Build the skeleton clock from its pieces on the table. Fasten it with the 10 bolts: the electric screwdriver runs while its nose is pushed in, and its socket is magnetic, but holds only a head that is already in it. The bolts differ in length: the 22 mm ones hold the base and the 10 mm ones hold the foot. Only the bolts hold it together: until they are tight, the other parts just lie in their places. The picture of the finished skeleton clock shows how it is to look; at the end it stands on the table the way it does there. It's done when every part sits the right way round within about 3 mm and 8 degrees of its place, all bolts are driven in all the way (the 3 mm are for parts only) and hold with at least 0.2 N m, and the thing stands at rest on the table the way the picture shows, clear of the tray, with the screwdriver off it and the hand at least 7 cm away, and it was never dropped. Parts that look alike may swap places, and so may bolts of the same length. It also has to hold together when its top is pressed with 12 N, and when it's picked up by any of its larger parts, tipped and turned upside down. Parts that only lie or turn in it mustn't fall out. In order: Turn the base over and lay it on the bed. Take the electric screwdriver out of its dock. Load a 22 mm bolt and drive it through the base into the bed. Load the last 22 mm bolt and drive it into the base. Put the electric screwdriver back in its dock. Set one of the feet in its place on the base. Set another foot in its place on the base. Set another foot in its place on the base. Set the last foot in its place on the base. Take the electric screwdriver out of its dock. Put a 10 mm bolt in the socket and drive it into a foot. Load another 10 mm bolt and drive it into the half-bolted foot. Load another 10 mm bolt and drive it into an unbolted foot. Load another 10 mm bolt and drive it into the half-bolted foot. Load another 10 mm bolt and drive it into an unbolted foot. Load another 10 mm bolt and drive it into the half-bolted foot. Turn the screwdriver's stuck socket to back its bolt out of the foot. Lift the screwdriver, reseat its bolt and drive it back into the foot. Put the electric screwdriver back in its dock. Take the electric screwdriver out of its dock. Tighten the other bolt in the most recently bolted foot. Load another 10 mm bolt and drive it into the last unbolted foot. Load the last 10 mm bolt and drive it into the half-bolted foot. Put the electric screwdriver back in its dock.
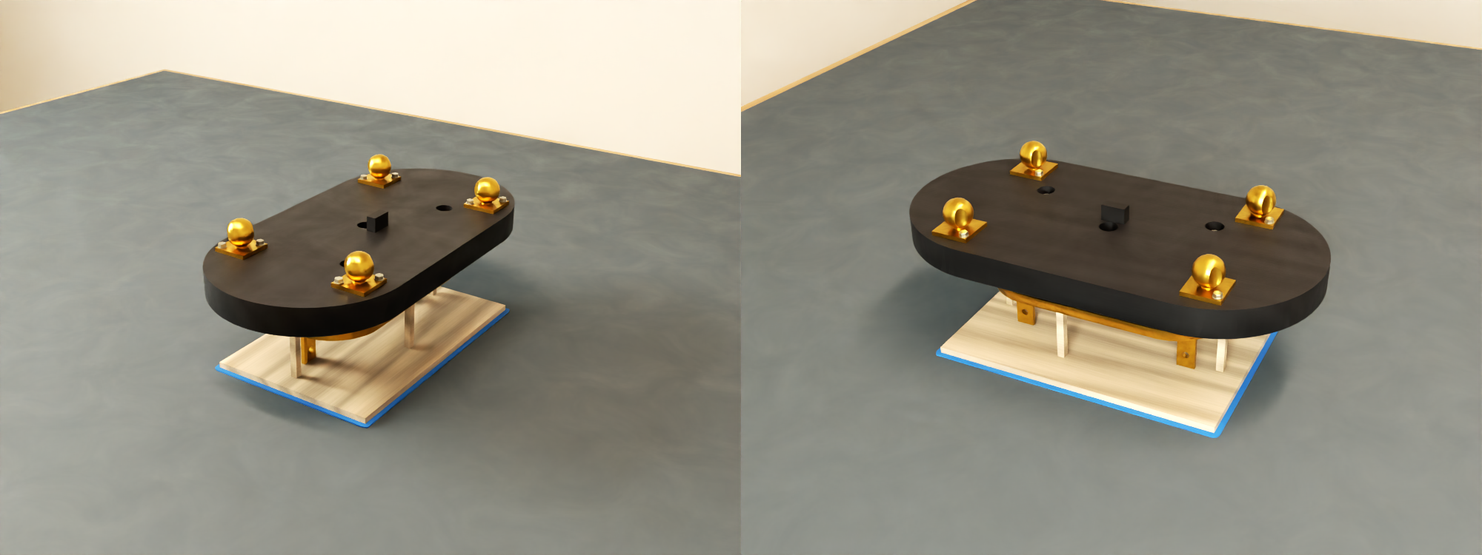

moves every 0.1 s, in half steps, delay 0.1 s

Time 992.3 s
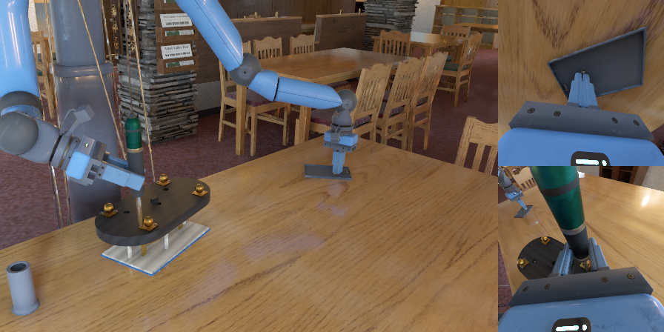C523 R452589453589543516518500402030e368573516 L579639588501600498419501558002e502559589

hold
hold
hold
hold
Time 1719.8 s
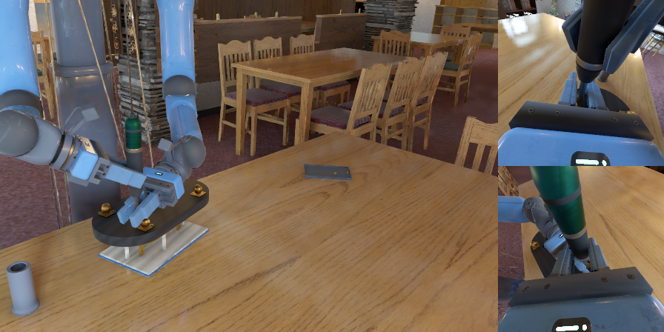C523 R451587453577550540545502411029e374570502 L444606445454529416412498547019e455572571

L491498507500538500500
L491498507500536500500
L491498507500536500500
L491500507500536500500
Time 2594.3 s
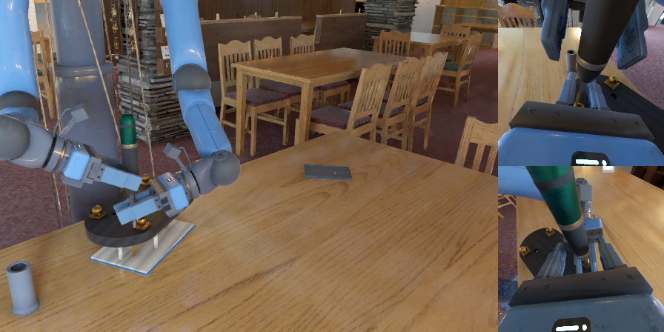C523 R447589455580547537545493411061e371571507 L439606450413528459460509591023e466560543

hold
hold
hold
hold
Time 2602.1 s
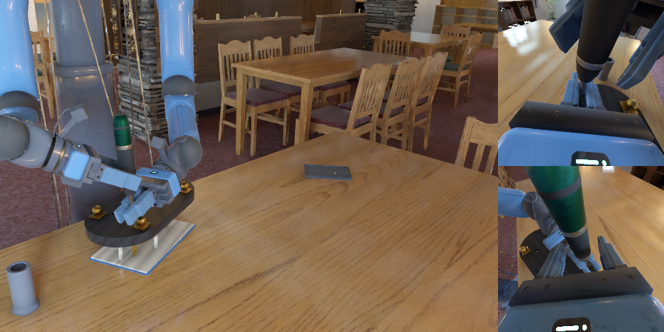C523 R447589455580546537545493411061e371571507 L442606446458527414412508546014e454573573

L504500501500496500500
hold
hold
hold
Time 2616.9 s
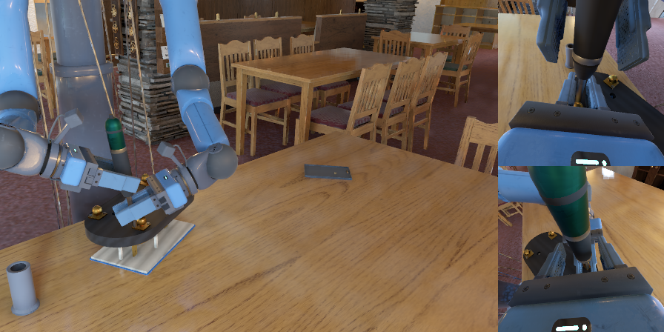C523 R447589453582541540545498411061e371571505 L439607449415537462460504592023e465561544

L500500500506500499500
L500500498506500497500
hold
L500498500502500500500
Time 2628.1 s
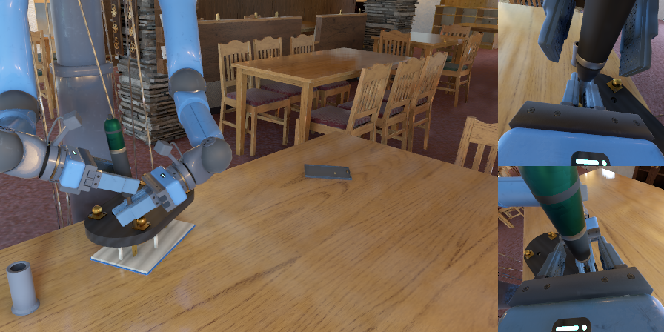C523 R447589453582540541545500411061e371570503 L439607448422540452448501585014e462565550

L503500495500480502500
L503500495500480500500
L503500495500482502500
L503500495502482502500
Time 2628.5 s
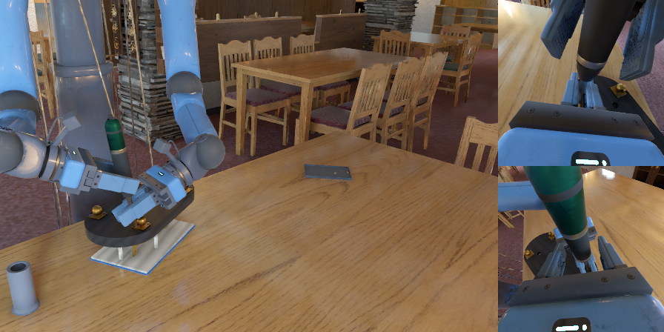C523 R447589453582540541545500411061e371570503 L440607447430540441436502577014e460568557

L503500495502480502500
L505500495500480502500
L504500497500480502500
L504500497502480502500
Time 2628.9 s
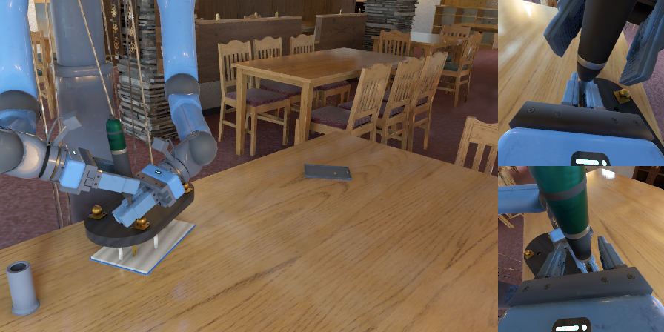C523 R447589453582540541545500411061e371570503 L441607446439540431425502567014e457570563

L506500497502482502500
L504502497502482502500
L506500497502480502500
L506500497503480504500
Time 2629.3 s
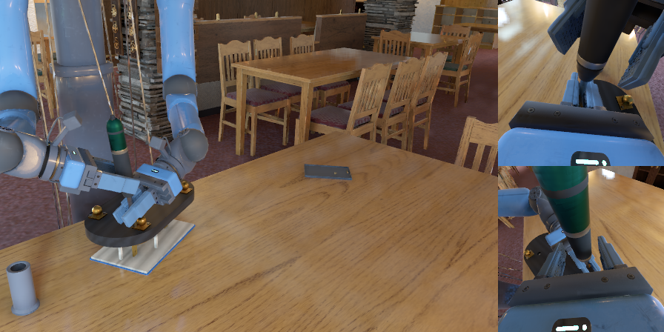C523 R447589453582540541545500411061e371570503 L442607446450540423417503555014e455572568

L506500497501480504500
L504498497501484504500
L502498498503492504500
hold
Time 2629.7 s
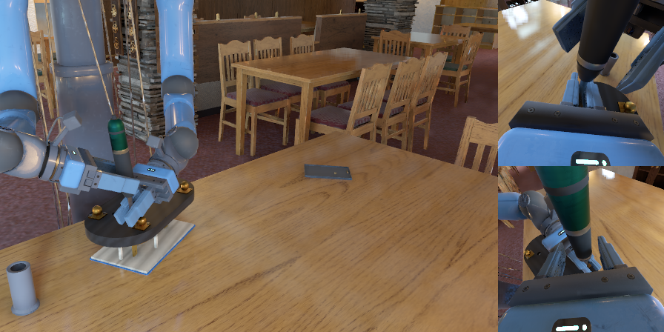C523 R447589453582540541545500411061e371570504 L443607445461540417410503543014e454572572

hold
hold
hold
hold
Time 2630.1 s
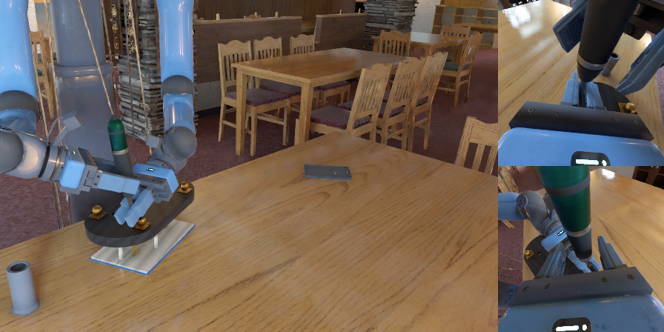C523 R447589453582540541545500411061e371570503 L443607445463540416409503542014e453573572

L500500498503500504514
R500498500502498502500 L500500498503500504509
hold
R500498498502500500500
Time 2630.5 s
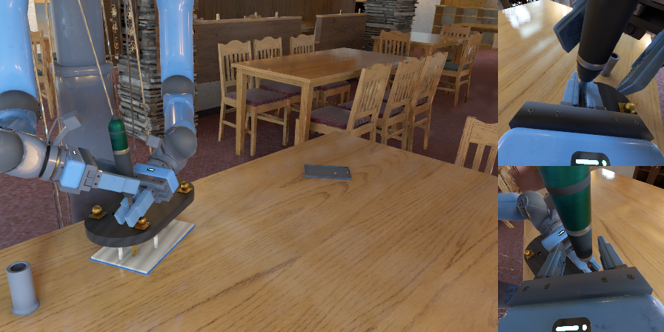C523 R447589453582540542546500411061e372570503 L443607445462540416409502542014e453572572

R500500498
L496502501502510502500
R500500500502500500500 L494502503500522502500
L493500505500530502500
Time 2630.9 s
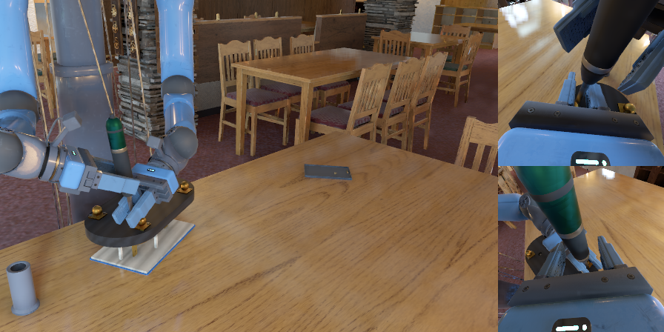C523 R447589452582539542545501411061e372570503 L443607445459540418411501545023e454572571

L493498505500532500500
L493498505500532500500
L493498505502532502500
L493498507502532502500
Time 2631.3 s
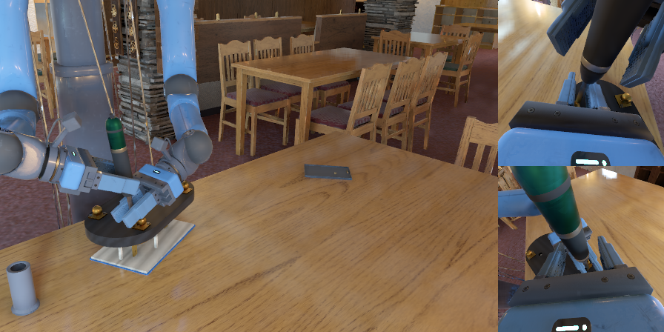C523 R447589452582539543545502411061e372570503 L441607446442540429423501564023e457570564

L493500507500532500500
L495502509500532500500
L493500509502532500500
L493500509502532500500
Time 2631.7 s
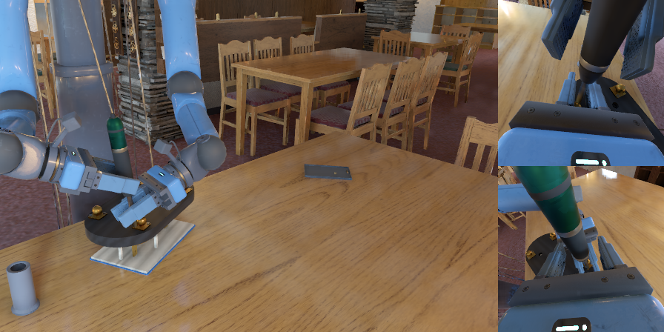C523 R447589452582539543545502411061e372570503 L440607448426539446441500581023e461566554

L495500509502532500500
L497500507502524500500
hold
hold
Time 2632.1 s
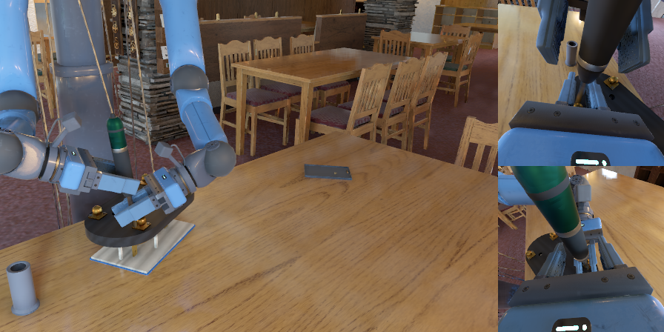C523 R447589452582539543545502411061e372570503 L439607449416540463460500592023e465560543

L500498502
hold
hold
hold
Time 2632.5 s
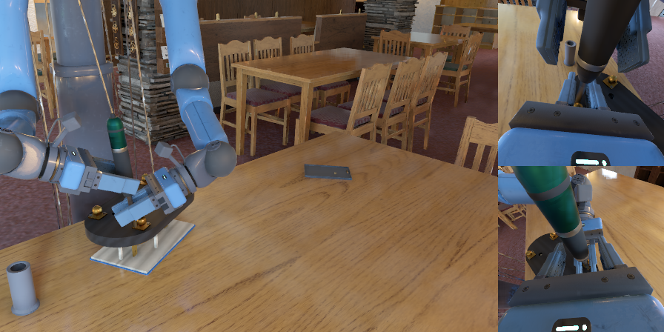C523 R447589453582539543546502411061e372570503 L439607449416540464460500592023e465560543

hold
hold
hold
hold
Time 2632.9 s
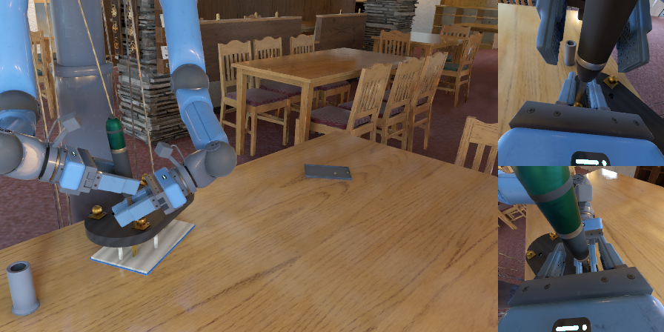C523 R447589452582539543546502411061e372570503 L439607449416540464460500592023e465560543

hold
hold
hold
hold
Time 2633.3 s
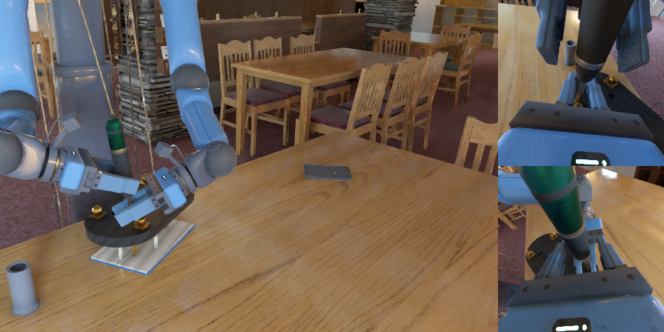C523 R447589452582539543546502411061e372570503 L439607449416540464460500592023e465560543

hold
hold
hold
hold
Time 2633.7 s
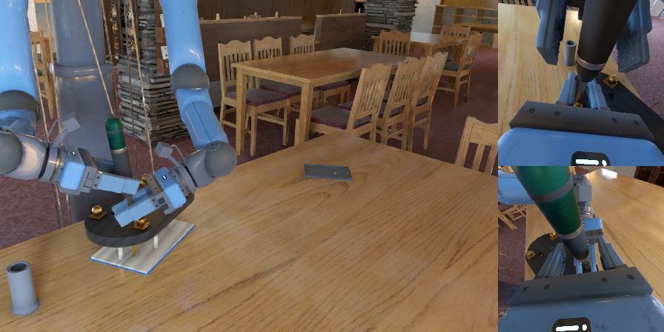C523 R447589452582539543546502411061e372570503 L439607449416540464460500592023e465560543

hold
hold
hold
hold
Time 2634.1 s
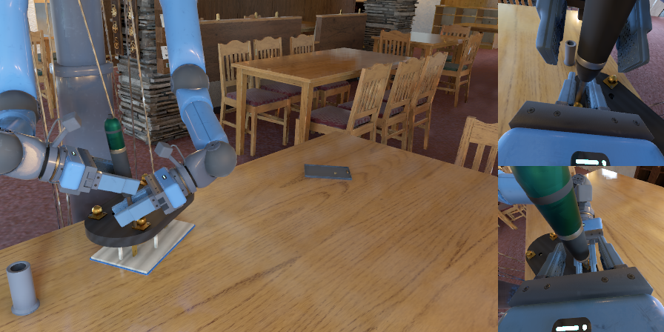C523 R447589452582539543546502411061e372570503 L439607449416540464460500592023e465560543

hold
hold
hold
hold
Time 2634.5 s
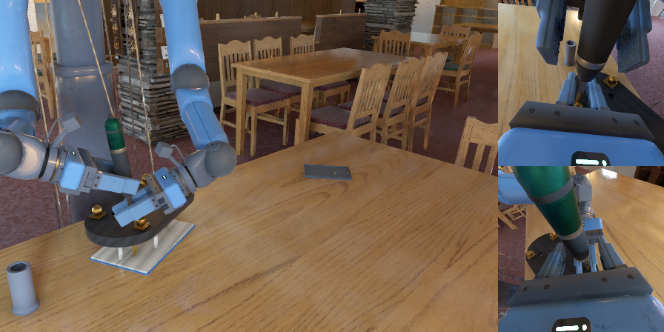C523 R447589452582539543546502411061e372570503 L439607449416540464460500592023e465560543

hold
hold
hold
hold
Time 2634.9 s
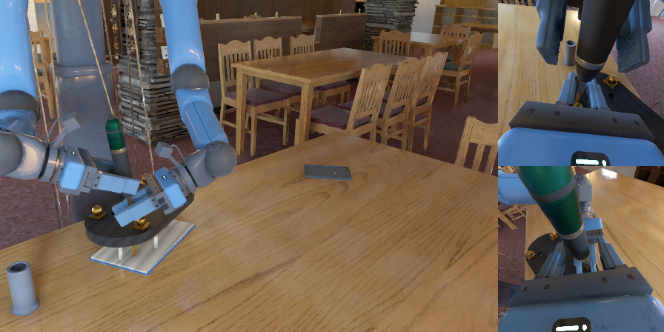C523 R447589452582539543546502411061e372570503 L439607449416540464460500592023e465560543

hold
hold
hold
hold
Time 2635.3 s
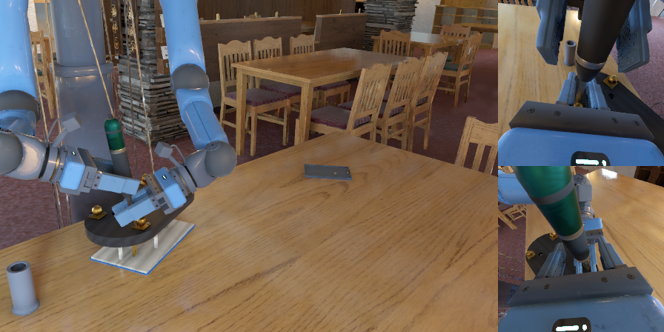C523 R447589452582539543546502411061e372570503 L439607449416540464460500592023e465560543

hold
L500500500500500500503
hold
hold
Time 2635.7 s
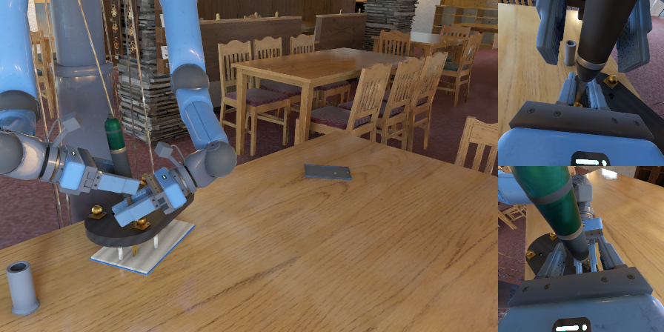C523 R447589452582539543546502411061e372570503 L439607449416540464460500592023e465560543

L500500500502500500477
hold
hold
hold
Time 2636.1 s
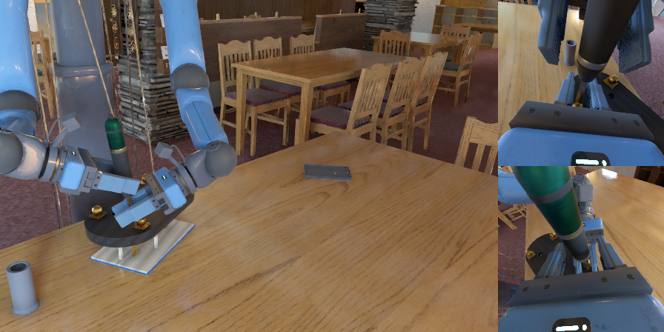C523 R447589452582539543546502411061e372570503 L439607449416541464460499592026e465560543

hold
hold
hold
hold
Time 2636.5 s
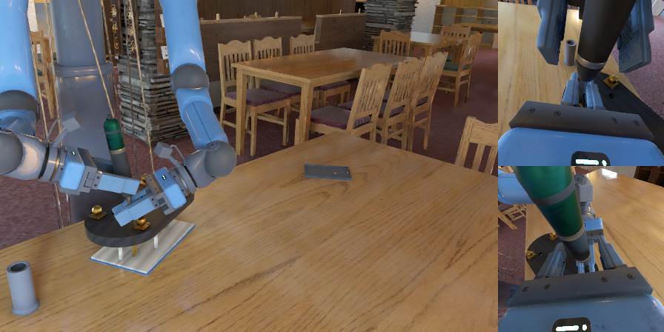C523 R447589452582539543546502411061e372570503 L439607449416541464460499592014e465560543

hold
L500498500500492500500
L501498496500486502500
L501498496500482502500
